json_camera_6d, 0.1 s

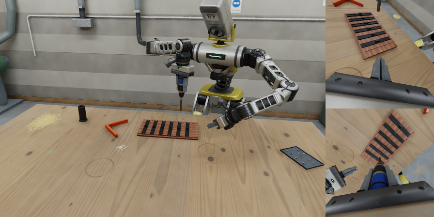R 94 -99 1187, 0 91 40, -70 -29 65, 32. L 234 84 1175, -56 35 76, 70 -30 65, 2. Base. Camera 623, 1 -91 -40
{"right": {"position": [0.094, -0.099, 1.187], "rotation": [-0.716, 0.280, -0.640, -0.699, -0.291, 0.654], "gripper": 0.032}, "left": {"position": [0.234, 0.084, 1.175], "rotation": [-0.450, -0.890, 0.076, 0.700, -0.298, 0.649], "gripper": 0.002}, "base": [0.000, 0.000, 0.000]}

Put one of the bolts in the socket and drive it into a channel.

{"right": {"position": [0.094, -0.100, 1.188], "rotation": [-0.716, 0.279, -0.640, -0.698, -0.291, 0.654], "gripper": 0.022}, "left": {"position": [0.186, 0.068, 1.195], "rotation": [-0.375, -0.927, -0.014, 0.707, -0.296, 0.642], "gripper": 0.000}, "base": [0.000, 0.000, 0.000]}
